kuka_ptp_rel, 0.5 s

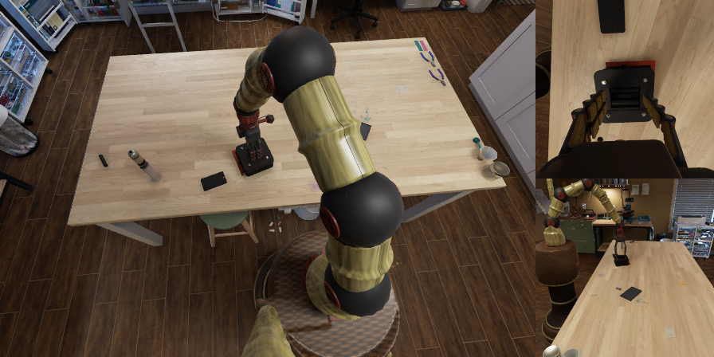R joints -21 28 30 90 0 31 -87, 575 204 113, 1 0 -100, 95 31 0, 74. Torso joints 271. Base. Camera 40 190 979, 41 -4 -91, -9 -100 0

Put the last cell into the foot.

PTP_REL {A1 -1.21, A2 -7.71, A3 -4.54, A4 1.41, A5 -0.02, A6 10.62, A7 0.73}
